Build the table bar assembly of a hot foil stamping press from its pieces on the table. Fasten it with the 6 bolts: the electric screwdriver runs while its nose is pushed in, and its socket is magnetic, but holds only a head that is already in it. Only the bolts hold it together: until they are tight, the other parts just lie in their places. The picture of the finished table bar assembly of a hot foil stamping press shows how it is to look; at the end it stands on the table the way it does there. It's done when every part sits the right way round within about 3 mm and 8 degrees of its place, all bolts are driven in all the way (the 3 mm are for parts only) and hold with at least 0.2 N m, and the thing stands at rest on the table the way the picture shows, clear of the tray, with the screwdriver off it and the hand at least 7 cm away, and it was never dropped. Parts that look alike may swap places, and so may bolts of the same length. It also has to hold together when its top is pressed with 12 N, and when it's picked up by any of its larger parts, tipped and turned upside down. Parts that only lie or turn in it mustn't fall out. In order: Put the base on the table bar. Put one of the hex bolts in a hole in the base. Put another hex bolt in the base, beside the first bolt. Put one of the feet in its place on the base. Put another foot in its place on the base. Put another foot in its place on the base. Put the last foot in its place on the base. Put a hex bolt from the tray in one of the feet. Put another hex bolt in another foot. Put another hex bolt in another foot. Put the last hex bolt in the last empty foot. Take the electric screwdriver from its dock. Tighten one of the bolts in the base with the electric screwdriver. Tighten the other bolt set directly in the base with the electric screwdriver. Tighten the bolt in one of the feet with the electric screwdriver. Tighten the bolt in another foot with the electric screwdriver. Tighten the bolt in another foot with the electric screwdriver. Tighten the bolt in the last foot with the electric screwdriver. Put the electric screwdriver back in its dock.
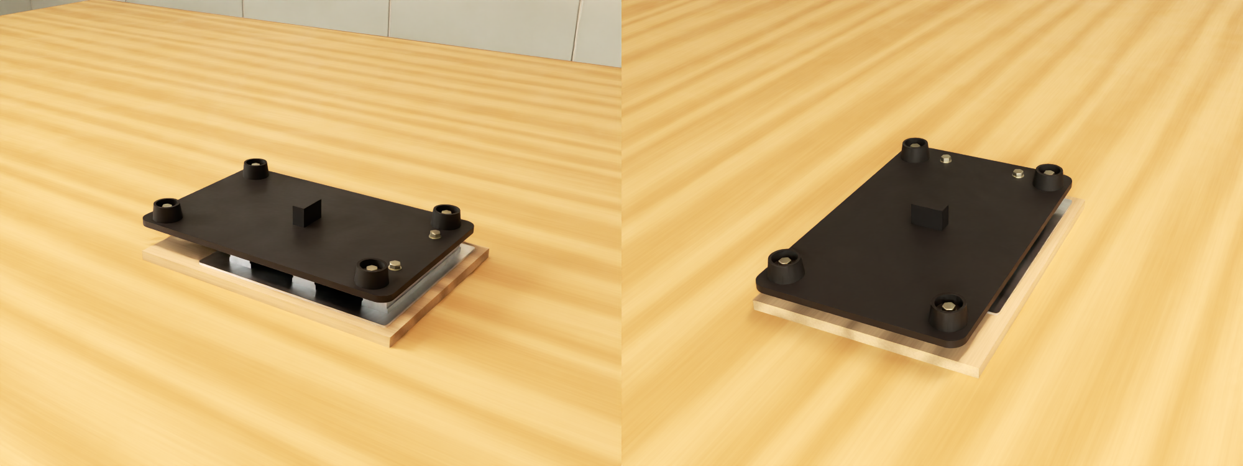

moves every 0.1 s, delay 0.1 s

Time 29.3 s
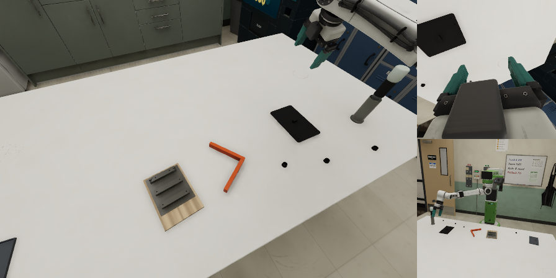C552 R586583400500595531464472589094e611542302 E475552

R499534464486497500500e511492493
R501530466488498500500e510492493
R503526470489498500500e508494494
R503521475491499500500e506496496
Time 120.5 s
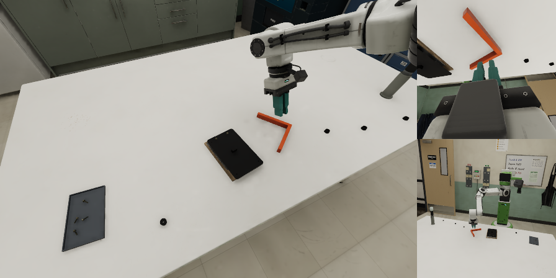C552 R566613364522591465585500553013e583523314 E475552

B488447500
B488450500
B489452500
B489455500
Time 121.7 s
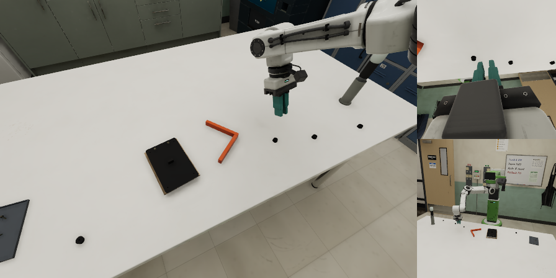C552 R566613364522591465585500553013e586523314 E475552

hold
hold
hold
hold
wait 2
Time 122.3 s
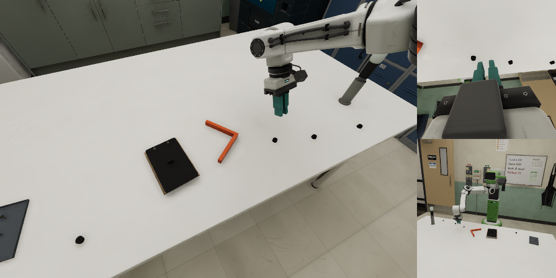C552 R566613364522591465585500553013e586523314 E475552

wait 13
R500498500
R497490498
R491482496500499500500
R478484487501498501500
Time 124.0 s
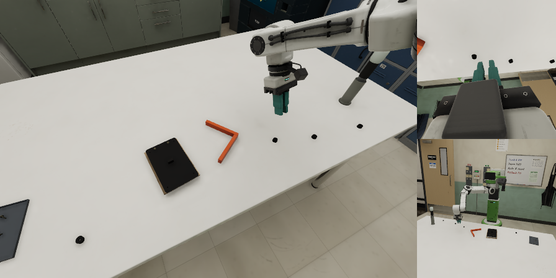C552 R565610364522591465585500553013e586522314 E475552

R464490478502497501500e499481498
R458493474502496501500
R456495473502496502517e493485500
R456498471502495503500
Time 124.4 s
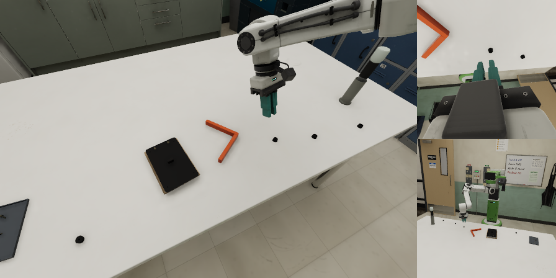C552 R550606355523592469582499557013e586515314 E475552

R455499470502495502500e488490501
R455500471503494502500
R456499473503494503500
R457500474503494503500e483495503
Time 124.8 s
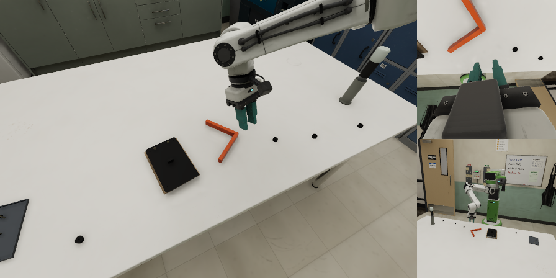C552 R531605343522594475577499564031e581510314 E475552

R457501474503494503500
R456500473503493503500e478496503
R457500473503493504500
R456502473503493504500e474499503
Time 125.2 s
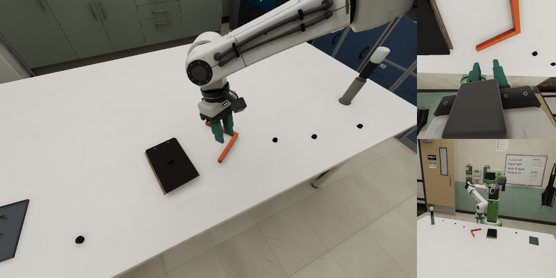C552 R512606332520596481571499571030e573509315 E475552

R456504473503493504500
R455504473502493504500
R455504474502493504500e468505501
R455503474503493504500
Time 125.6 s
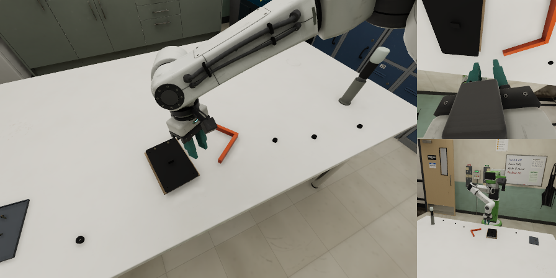C552 R494608320516598486563500578030e561510317 E475552

R456502474503493504500
R457503473503493504500e466506498
R456504472503493504500
R456504472502493504500e463506494
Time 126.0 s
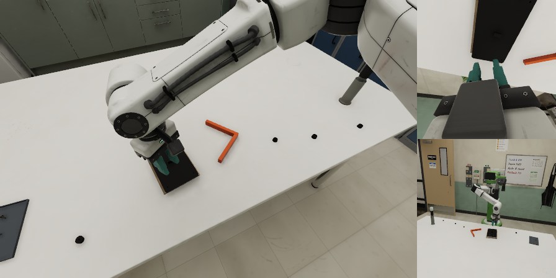C552 R475609309512599493554499584030e547512316 E475552

R455503473502493504500
R455502474502493504500
R456502473502494504500e463508489
R457504472502494504500
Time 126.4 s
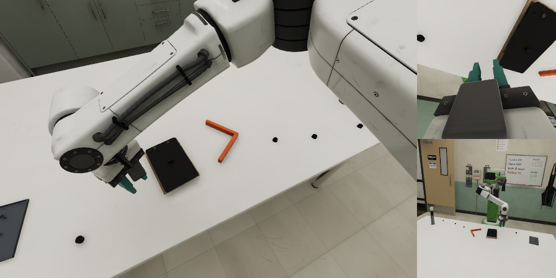C552 R455610297508600496546500589030e530515313 E475552

R456506471502495504500e461510484
R456507472501495503500
R457506473501495503500e463511480
R458505475501496503500
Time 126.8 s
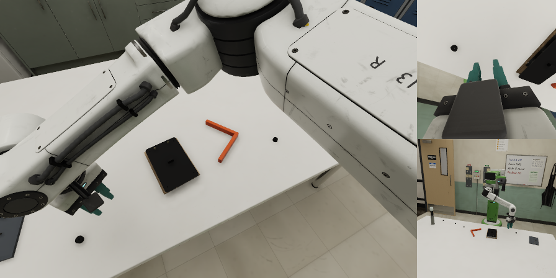C552 R437612285503600499539500592030e514520306 E475552

R460506475501496503500
R467507480e472511480
R476508486
R487505493501499501500
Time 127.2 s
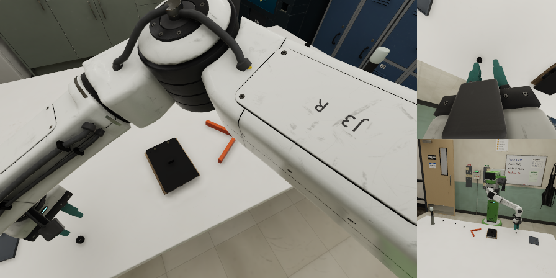C552 R421617276501600500534500594030e500527297 E475552

R497503497500499501500
hold
hold
hold
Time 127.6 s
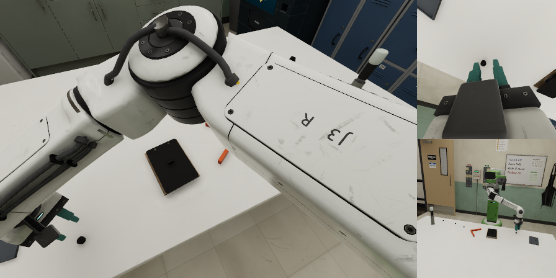C552 R419618275500600500534500594030e497528295 E475552

R500500500
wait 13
R500499500500500500503
R501503500503496507500
R503508499506490517500
R505511497506486523500
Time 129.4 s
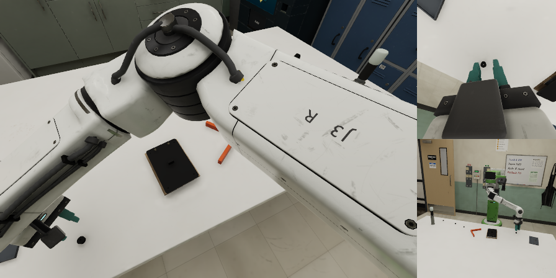C552 R419619275492600503530499595033e499528296 E475552

R503509495505484526495
R502508494503483528500
R502508493501483528500
R502508493500483528505
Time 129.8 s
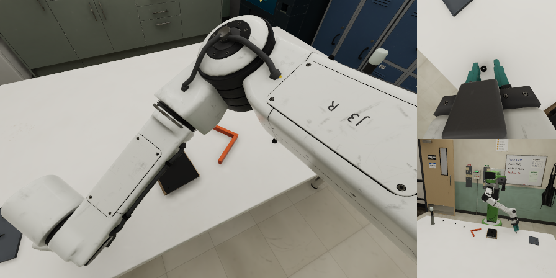C552 R421623273455589503507500600030e514534307 E475552

R501509493499483529500
R502510493498486524500
R503511495498491517500
R502508497499495510500
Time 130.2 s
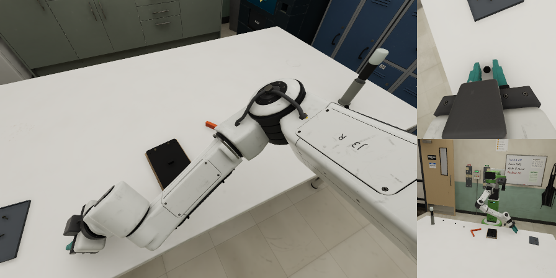C552 R422627270428568489485500599028e536559310 E475552

R501504499
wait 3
R500500500
hold
hold
R500500500
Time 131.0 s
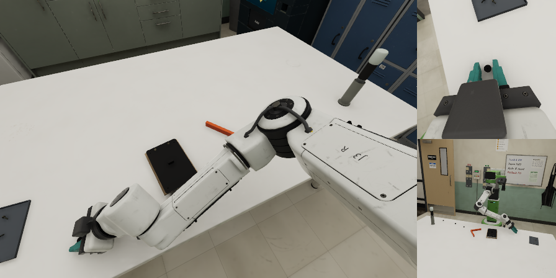C552 R422629270424564486482500598028e541567309 E475552

hold
R500500501500500500492
hold
R500500500
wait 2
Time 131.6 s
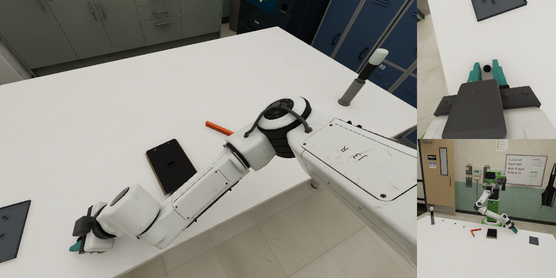C552 R422629270424564486482500598028e541567309 E475552

hold
R500500500500500500492
hold
hold
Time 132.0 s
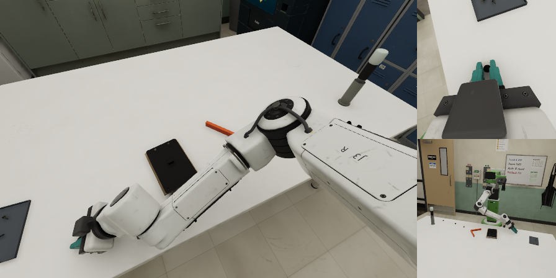C552 R422629270424564486482500598017e541567309 E475552

hold
R500499500500500497493
R500497500502500488500e471456510
R500495499504499480500
R500496499505499475500
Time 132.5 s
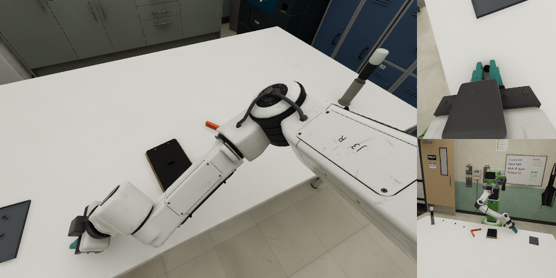C552 R422628270432572487482500598017e537560310 E475552

R500498499505500474500
R500498500505501475500
R500499501505501476500e445444464
R499499502505500477500e458471468
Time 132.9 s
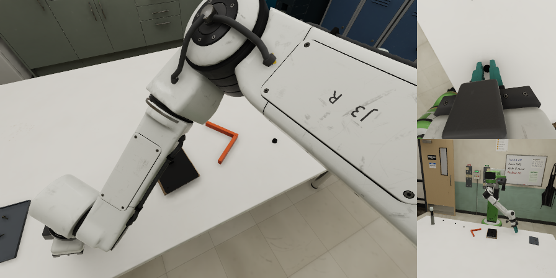C552 R422628270461592493482500598017e511527305 E475552

R500500501505500475500e464495471
R501500500505500471500
R501502498505500468500
R500501498505500468500
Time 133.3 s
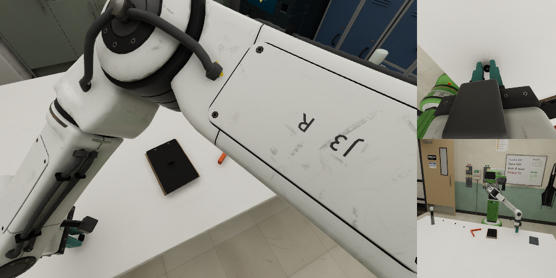C552 R421628271498600500482499598017e494521292 E475552

R499503498505500472500e465540454
R499506498504500478500
R500507499503500486500
R500503500502499494514
